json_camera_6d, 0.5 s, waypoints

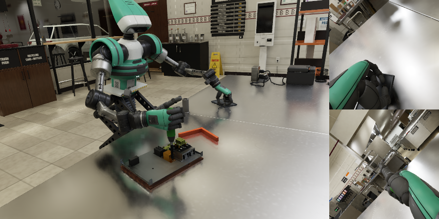R 69 -5 847, 87 -26 42, 47 16 -87, 0, tips 66 95 80, 22 46 77, 5 44 76, -11 42 75, -29 45 75. L 378 -24 1488, 6 94 33, -90 -9 43, 3, tips 17 -34 106, 18 -60 108, 6 -44 74, -10 -40 66, -21 -39 60. Base. Camera 484, -6 -94 -32
{"right": {"position": [0.069, -0.005, 0.847], "rotation": [-0.155, -0.953, -0.262, 0.467, 0.163, -0.869], "gripper": 0.000, "thumb": [0.066, 0.095, 0.080], "index": [0.022, 0.046, 0.077], "middle": [0.005, 0.044, 0.076], "ring": [-0.011, 0.042, 0.075], "little": [-0.029, 0.045, 0.075]}, "left": {"position": [0.378, -0.024, 1.488], "rotation": [-0.430, 0.320, -0.844, -0.901, -0.086, 0.426], "gripper": 0.003, "thumb": [0.017, -0.034, 0.106], "index": [0.018, -0.060, 0.108], "middle": [0.006, -0.044, 0.074], "ring": [-0.010, -0.040, 0.066], "little": [-0.021, -0.039, 0.060]}, "base": [0.000, 0.000, 0.000]}

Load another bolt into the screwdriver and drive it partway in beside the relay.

{"right": {"position": [0.069, -0.005, 0.847], "rotation": [-0.151, -0.954, -0.259, 0.467, 0.162, -0.869], "gripper": 0.000, "thumb": [0.064, 0.095, 0.080], "index": [0.022, 0.046, 0.074], "middle": [0.005, 0.045, 0.073], "ring": [-0.012, 0.042, 0.072], "little": [-0.029, 0.045, 0.074]}, "left": {"position": [0.377, -0.022, 1.488], "rotation": [-0.430, 0.320, -0.844, -0.901, -0.086, 0.426], "gripper": 0.003, "thumb": [0.017, -0.033, 0.107], "index": [0.018, -0.060, 0.108], "middle": [0.006, -0.044, 0.074], "ring": [-0.010, -0.040, 0.066], "little": [-0.021, -0.039, 0.060]}, "base": [0.000, 0.000, 0.000]}
